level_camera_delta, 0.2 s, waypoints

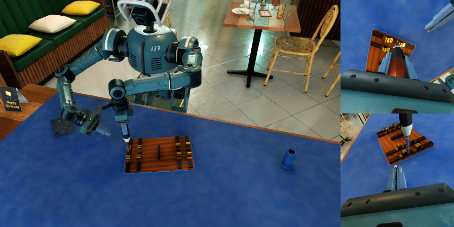R -321 838 859, 85 48 -20, -23 0 -97, 2. L -219 743 787, 0 100 0, -18 0 98, 30. Base. Camera 1663, -2 64 76, 100 3 0

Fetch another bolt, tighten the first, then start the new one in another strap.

R500500500500500500499 L500502500500497500470
